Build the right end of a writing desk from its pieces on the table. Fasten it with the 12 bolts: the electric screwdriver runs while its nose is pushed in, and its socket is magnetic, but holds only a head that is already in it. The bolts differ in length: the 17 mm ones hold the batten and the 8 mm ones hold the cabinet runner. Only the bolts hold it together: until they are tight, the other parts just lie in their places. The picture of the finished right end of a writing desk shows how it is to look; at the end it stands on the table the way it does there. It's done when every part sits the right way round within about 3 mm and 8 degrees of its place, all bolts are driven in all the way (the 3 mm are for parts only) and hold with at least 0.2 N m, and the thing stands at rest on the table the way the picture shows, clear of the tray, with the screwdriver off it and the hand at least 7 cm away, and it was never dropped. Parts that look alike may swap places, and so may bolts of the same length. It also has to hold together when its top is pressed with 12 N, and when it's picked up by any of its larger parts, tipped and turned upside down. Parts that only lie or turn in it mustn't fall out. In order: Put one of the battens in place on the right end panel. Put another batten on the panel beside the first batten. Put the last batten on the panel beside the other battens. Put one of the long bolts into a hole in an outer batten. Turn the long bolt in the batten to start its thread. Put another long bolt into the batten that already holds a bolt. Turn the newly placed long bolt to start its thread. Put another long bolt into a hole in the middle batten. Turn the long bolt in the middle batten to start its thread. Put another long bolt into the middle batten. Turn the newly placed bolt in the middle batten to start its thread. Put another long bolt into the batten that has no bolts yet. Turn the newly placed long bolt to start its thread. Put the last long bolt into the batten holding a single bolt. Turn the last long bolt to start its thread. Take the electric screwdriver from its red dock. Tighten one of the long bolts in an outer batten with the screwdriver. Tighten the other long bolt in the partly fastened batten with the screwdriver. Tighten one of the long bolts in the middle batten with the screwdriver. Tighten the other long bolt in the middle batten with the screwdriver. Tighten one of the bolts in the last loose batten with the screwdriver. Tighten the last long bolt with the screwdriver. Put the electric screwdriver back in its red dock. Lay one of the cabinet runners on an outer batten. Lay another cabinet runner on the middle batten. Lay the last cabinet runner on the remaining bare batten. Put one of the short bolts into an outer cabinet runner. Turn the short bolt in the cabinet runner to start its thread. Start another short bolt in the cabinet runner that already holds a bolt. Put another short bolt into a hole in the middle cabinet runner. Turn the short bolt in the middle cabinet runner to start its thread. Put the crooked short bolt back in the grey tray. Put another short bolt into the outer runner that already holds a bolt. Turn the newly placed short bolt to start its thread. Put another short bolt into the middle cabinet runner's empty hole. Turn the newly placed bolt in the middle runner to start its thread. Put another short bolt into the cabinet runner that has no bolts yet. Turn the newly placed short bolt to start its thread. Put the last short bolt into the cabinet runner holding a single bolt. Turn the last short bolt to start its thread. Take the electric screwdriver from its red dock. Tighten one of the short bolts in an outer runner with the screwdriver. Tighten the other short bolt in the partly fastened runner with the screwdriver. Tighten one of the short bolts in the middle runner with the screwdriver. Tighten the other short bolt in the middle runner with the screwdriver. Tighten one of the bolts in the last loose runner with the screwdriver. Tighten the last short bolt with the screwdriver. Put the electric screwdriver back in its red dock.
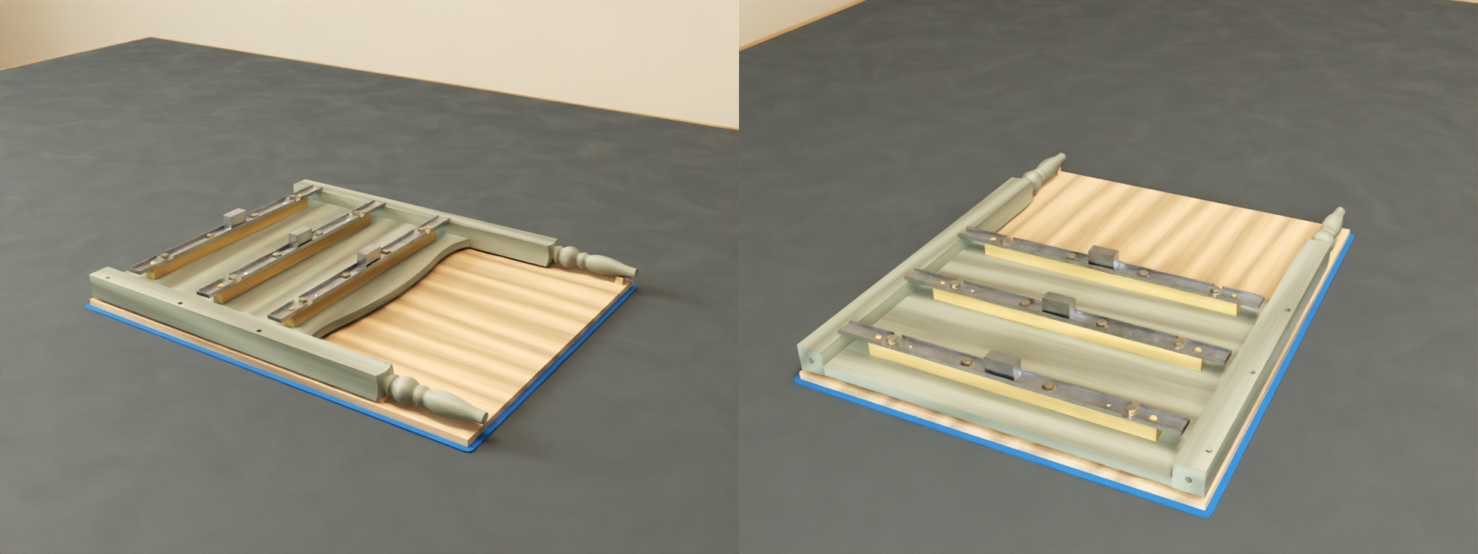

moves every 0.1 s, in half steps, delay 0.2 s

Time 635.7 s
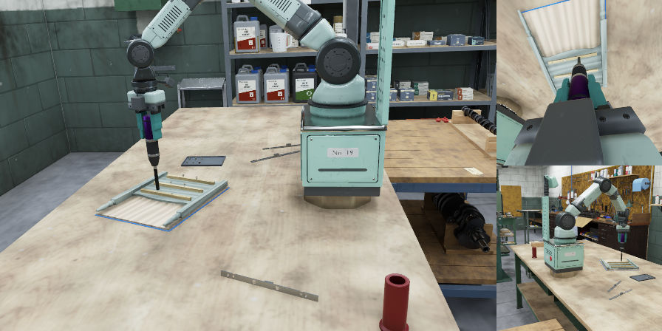C519 R429582557500600500411500546034e492473568

R500508500
R500508500
R500510500
hold
hold
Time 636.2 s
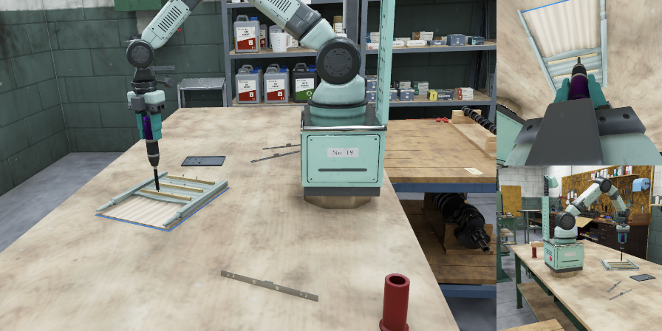C519 R429583557501600500411501546034e492473568

hold
hold
hold
R500510500
hold
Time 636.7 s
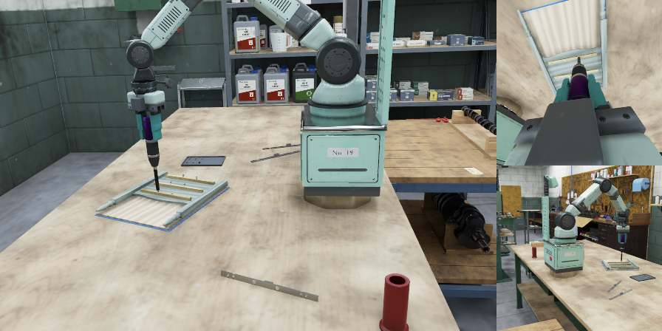C519 R429583557501600500411501546034e492473568

hold
hold
hold
hold
hold
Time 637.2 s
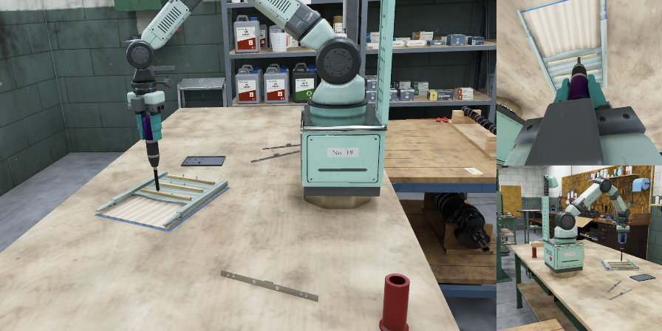C519 R429583557501600500411501546034e491474568

hold
hold
R502510499
hold
hold
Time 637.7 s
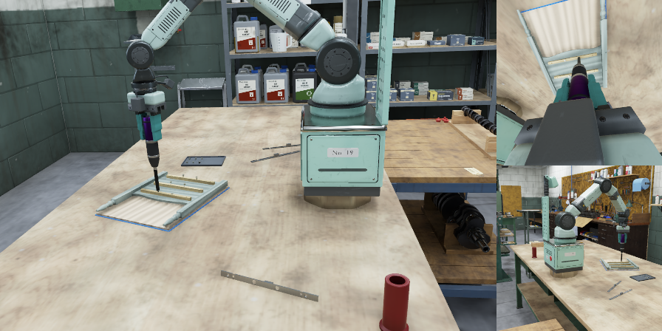C519 R429583557501600500411501546034e491474568

hold
R500508500
hold
R500510500
hold
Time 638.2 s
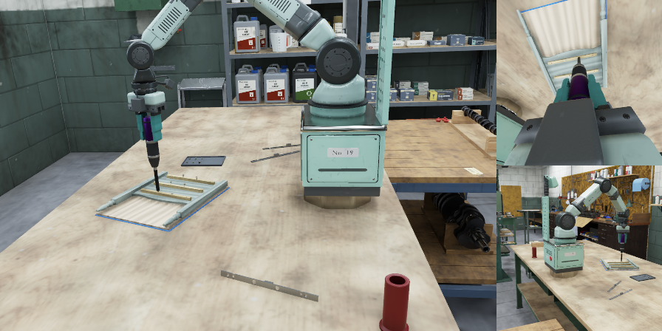C519 R429583556501600500411501546034e491474568

hold
hold
hold
hold
hold
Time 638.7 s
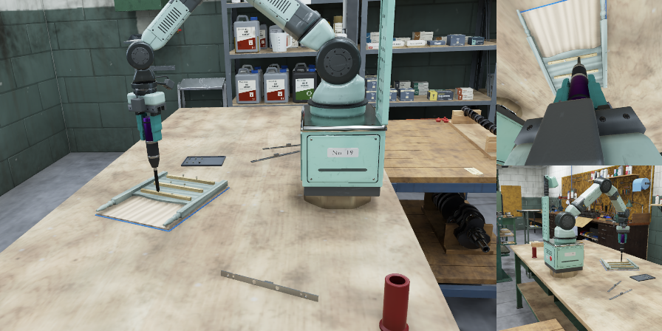C519 R429583557501600500411501546034e491474568

hold
hold
hold
R500510500
hold
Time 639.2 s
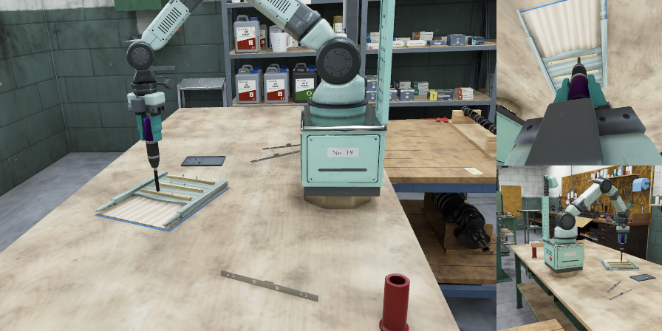C519 R429584557501600500411501546034e491474568

hold
hold
hold
hold
hold
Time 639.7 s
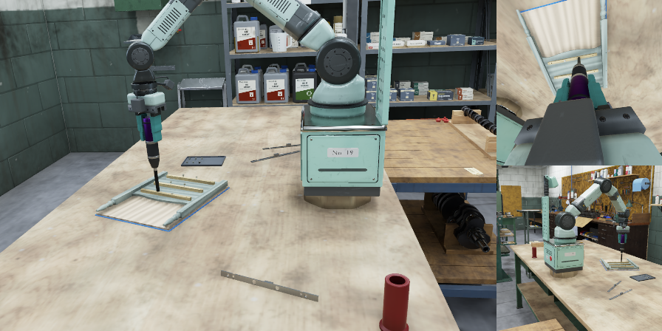C519 R429584557501600500411501546034e491474568

hold
R502510499
hold
hold
hold
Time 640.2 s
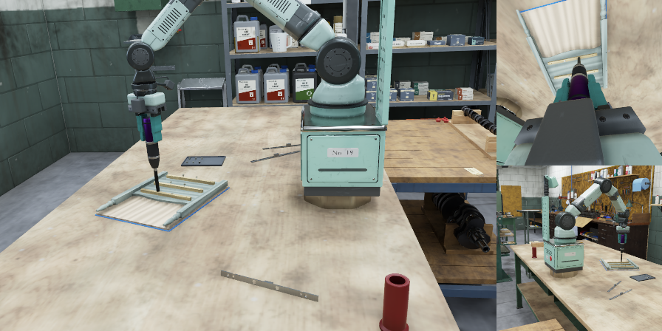C519 R429584556500600500411500546034e491474568

hold
hold
hold
R500510500
hold
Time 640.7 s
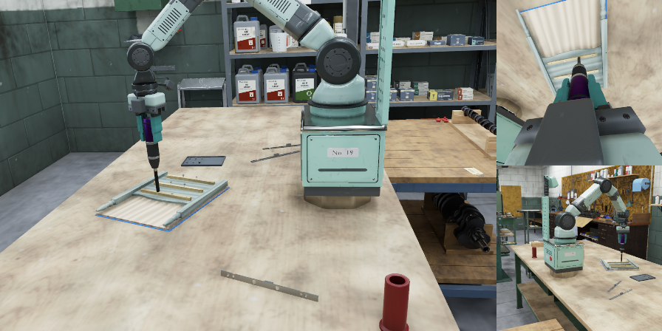C519 R429584556500600500411500546034e491474568

hold
hold
hold
R500508500
hold
hold
R500510500
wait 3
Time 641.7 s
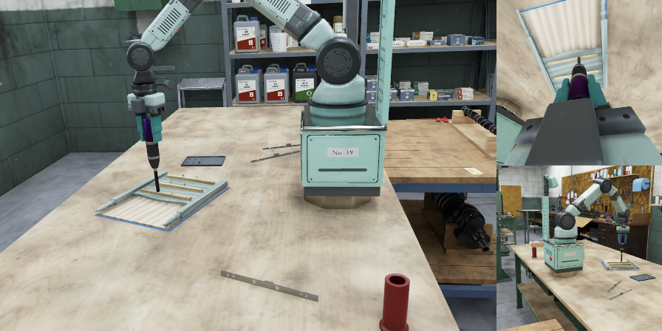C519 R429584557501600500411501546034e491474568

hold
hold
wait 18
R502506499
R502494499
R502480504
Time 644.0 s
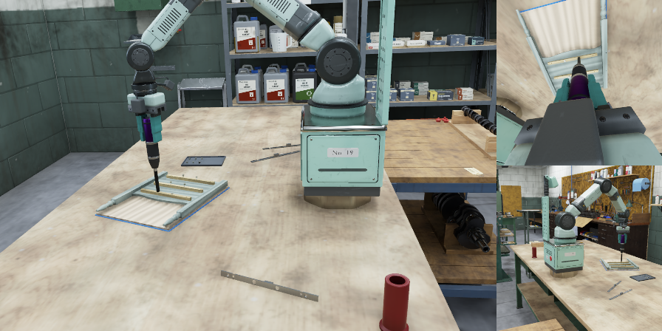C519 R429584556501600500411501546034e491474568

R503468512
R510460524
R518470538
R522484545
R521496543
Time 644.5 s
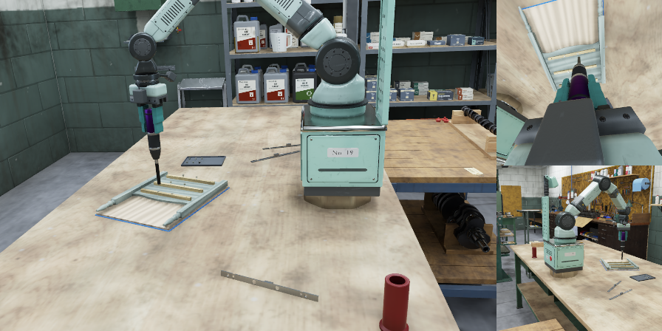C519 R431577561500600500411500546034e496469571

R518504533
R514508524
R508506516
R507506510
R505506506
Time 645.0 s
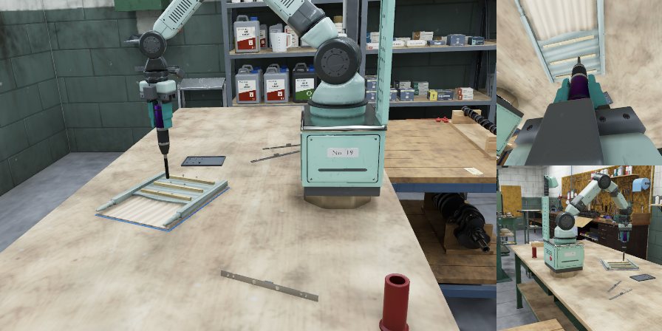C519 R435578570500600500411500546034e498468575

R502506504
R500504500
hold
hold
hold
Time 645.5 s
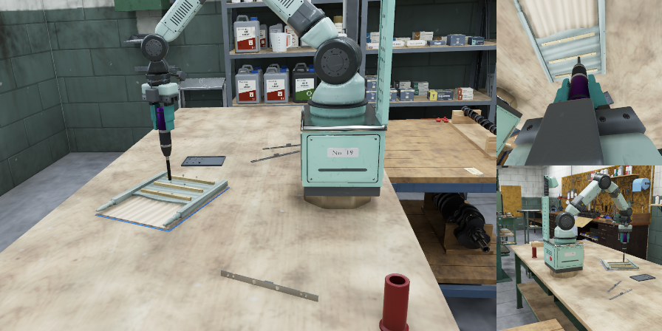C519 R436580570500600500411500546034e498468575

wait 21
R501500502
R501502502
R500504500
R500504500
R500502500
R500498500
hold
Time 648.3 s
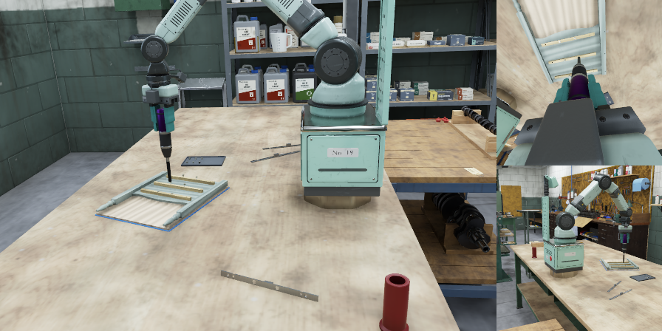C519 R436581570500600500411500546034e498469575

hold
hold
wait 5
R500500500
R500506500
R500510500
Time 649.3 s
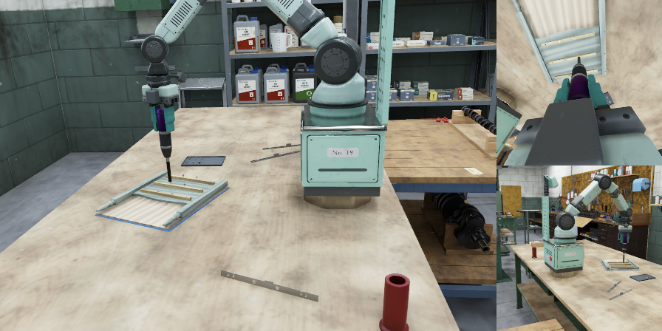C519 R436581570500600500411500546034e498469575

R502510499
hold
hold
R499508498
hold
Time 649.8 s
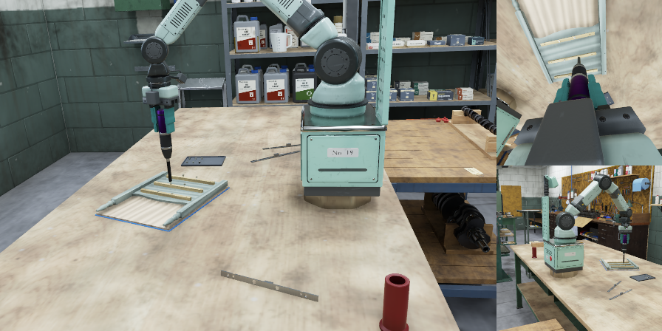C519 R436582571501600501411500546034e497469575

R497508499
R500508500501500502500
hold
R500508500
hold
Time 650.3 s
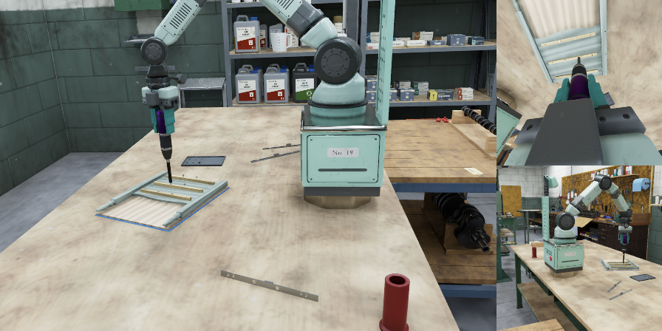C519 R436582570501600500411501546034e497470575

hold
R501508502
hold
R500508500
R500508500
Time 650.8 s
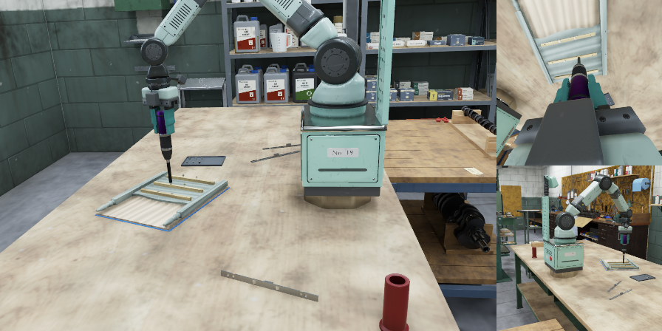C519 R436582570501600500411501546034e497470575

R500510500
hold
hold
hold
hold
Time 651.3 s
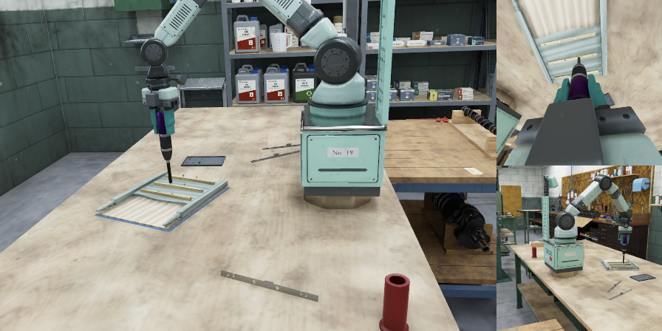C519 R436583570501600500411501546034e496470575

hold
R500510500
hold
hold
hold
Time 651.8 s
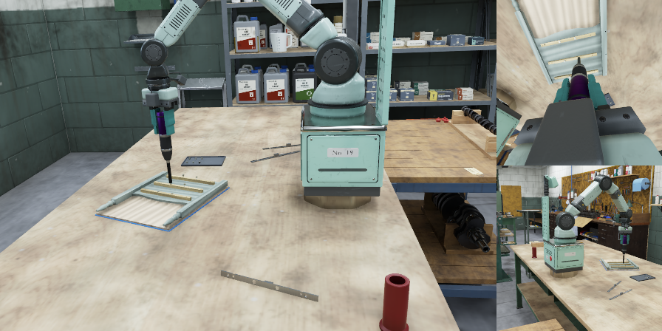C519 R436583570501600500411501546034e496470575

hold
hold
R501510502
hold
hold
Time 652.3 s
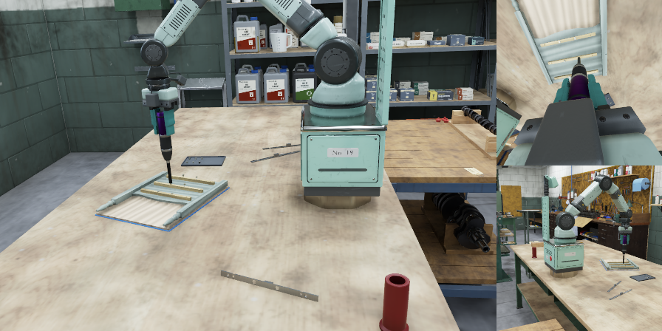C519 R436583570501600500411501546034e496470575

hold
hold
hold
R500510500
hold
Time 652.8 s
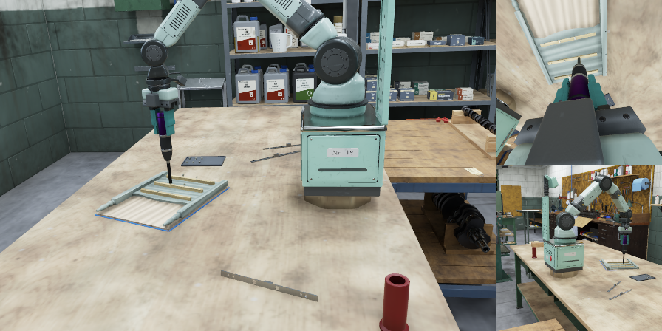C519 R436583570501600500411501546034e496470575

hold
hold
hold
hold
hold
